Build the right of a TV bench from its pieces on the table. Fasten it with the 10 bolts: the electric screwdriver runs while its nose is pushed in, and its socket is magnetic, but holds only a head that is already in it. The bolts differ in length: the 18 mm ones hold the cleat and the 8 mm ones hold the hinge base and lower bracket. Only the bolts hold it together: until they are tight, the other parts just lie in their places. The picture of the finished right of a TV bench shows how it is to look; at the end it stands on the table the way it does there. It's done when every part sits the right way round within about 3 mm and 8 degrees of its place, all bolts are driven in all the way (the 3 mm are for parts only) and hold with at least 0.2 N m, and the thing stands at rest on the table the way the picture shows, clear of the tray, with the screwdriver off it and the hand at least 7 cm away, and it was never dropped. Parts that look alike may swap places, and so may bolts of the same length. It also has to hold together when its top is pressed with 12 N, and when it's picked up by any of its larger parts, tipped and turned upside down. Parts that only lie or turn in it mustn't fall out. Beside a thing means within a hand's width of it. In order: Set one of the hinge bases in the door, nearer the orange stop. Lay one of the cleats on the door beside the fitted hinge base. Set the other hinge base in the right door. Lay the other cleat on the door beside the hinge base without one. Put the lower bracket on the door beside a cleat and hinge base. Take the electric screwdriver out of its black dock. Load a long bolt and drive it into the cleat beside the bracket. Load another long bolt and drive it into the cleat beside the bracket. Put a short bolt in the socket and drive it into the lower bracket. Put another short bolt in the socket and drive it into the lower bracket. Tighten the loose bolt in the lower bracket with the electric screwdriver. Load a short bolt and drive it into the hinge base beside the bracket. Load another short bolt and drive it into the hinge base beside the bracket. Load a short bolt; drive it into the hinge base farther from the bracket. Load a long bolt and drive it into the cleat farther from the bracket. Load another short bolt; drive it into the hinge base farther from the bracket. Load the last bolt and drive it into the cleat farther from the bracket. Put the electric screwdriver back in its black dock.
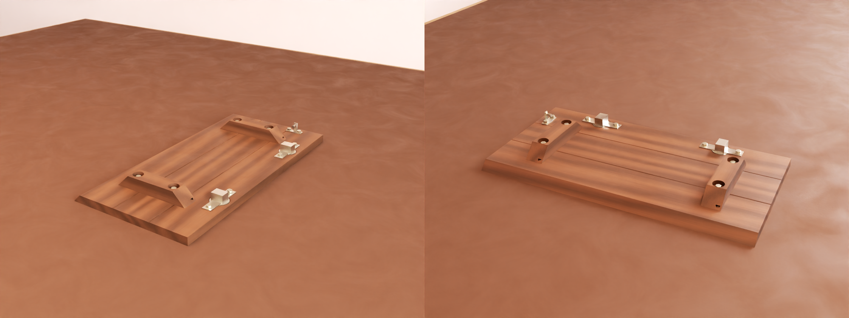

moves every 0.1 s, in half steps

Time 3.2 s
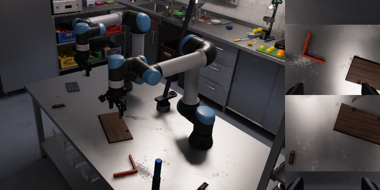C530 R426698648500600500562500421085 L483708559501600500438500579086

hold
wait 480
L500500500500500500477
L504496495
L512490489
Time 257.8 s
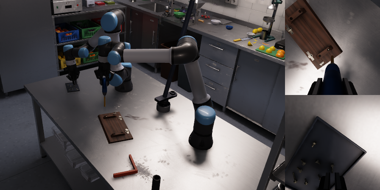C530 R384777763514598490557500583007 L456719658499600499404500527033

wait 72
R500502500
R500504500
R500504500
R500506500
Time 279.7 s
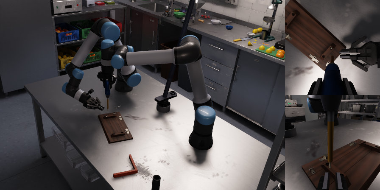C530 R451769662588532465464498407010 L462724658500600501411499546033

R497518500510500519500 L546514492
R503522497512502523500 L541518493498500499500
R508524497512502526500 L528518495
R510524495510500522500 L518518497
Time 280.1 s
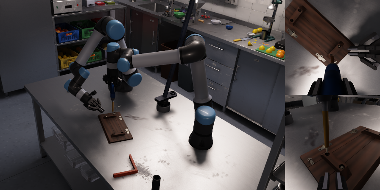C530 R451773661582546467463500407010 L470728657500600501411500546033

R508522497507500514500 L510516498
R503518500502502507500 L504514498
L500506500
hold
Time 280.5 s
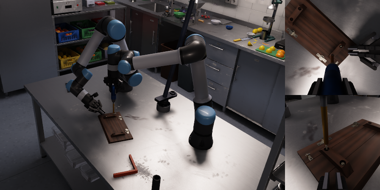C530 R452777661579552468463500407010 L471731657500600500411500546033

hold
hold
hold
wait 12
L500498500499500502500
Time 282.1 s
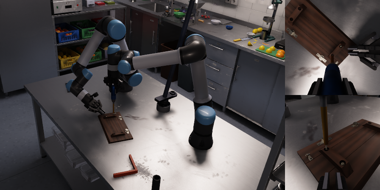C530 R452777661579553468463500407010 L471731657500600500411500546033

L502498501
hold
hold
L500500500
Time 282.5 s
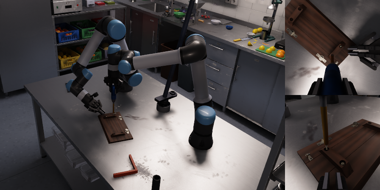C530 R452777661579553468463500407010 L471731657499600500411500546033

hold
L500502500
hold
L500502500
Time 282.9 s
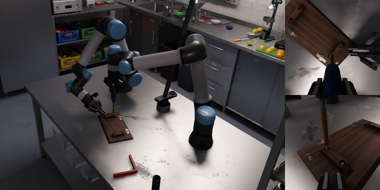C530 R452777661579553468463500407010 L471732657499600500411500546033

hold
L500502500
hold
L500502500
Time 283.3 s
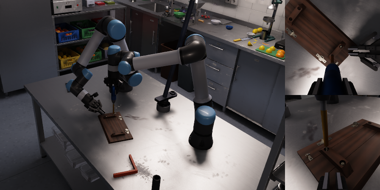C530 R452777661579553468463500407010 L471733657500600500411500546033

L500502500
L500504500
L500504500
L500504500
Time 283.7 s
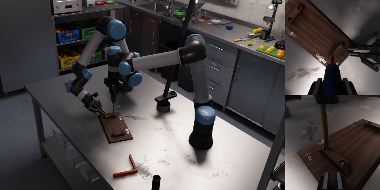C530 R452777661579553468463500407010 L471734657500600500411500546033

L500504500
hold
L500502500
hold
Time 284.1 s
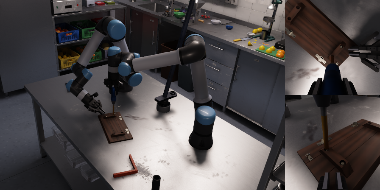C530 R452777661579553468463500407010 L471735657500600500411500546033

L500502500
hold
L501502498
L500498500
hold
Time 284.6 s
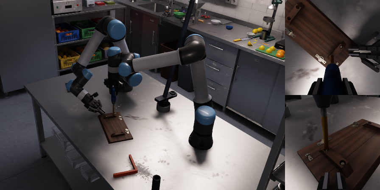C530 R452777661579553468463500407010 L471735657499600500411499546033

hold
hold
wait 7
R500502500 L500502500
R500504500 L500506500
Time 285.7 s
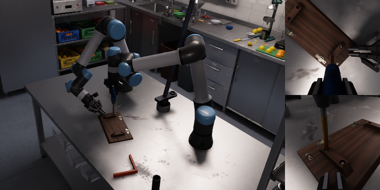C530 R452777661579553468463500407010 L471735657500600500411500546033

R500506500 L500510500
R500506500 L500512500
R500506500
R500506500
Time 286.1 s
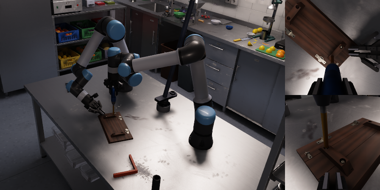C530 R452778661579553468463500407010 L471736657500600500411500546033

R500506500
L500508500
L500510500
hold
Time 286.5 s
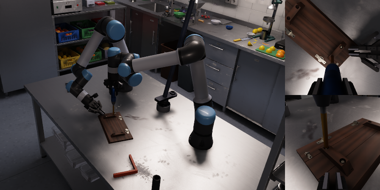C530 R452778661579552468463500407010 L471736657500600500411500546033

hold
L501510498
hold
hold
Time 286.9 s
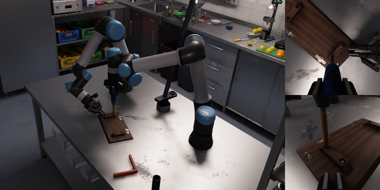C530 R452778661579552468463500407010 L471736657500600500411500546033

hold
L500510500
R500508500
hold
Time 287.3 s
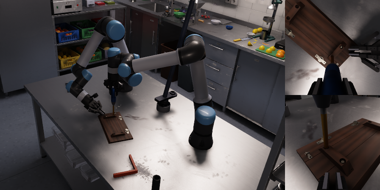C530 R452778661579552468463500407010 L471736657500600500411500546033

R500506500
hold
L500510500
hold
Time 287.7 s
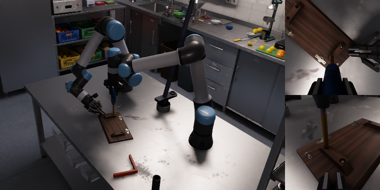C530 R452778661579552468463500407010 L471736657500600500411500546033

hold
hold
hold
hold
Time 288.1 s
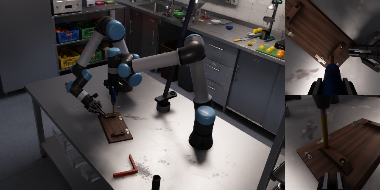C530 R452778661579552468463500407010 L471736657500600500411500546033

hold
hold
hold
hold
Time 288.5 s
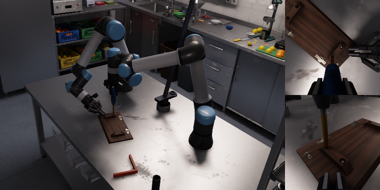C530 R452778661579552468463500407010 L471736657500600500411500546033

hold
hold
L500510500
hold
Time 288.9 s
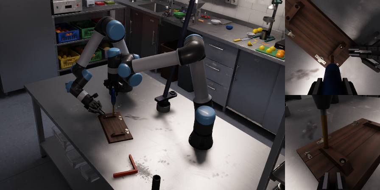C530 R452778661579552468463500407010 L471737657500600500411500546033

hold
hold
hold
L503510500
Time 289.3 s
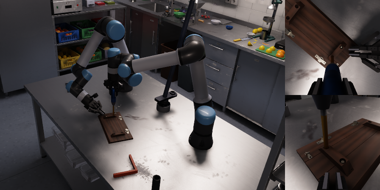C530 R452778661579552468463500407010 L471737657500600500411500546033

hold
L500510500
hold
hold
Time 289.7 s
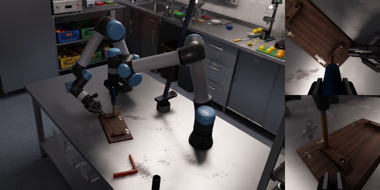C530 R452778661579552468463500407010 L471737657500600500411500546033

hold
hold
hold
hold
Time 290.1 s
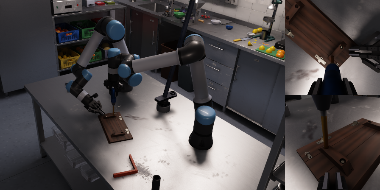C530 R452778661579552468463500407010 L471737657500600500411500546033

hold
L500510500
hold
hold
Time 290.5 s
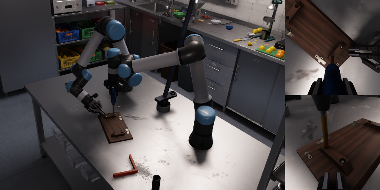C530 R452778661579552468463500407010 L471737657500600500411500546033

hold
hold
hold
hold
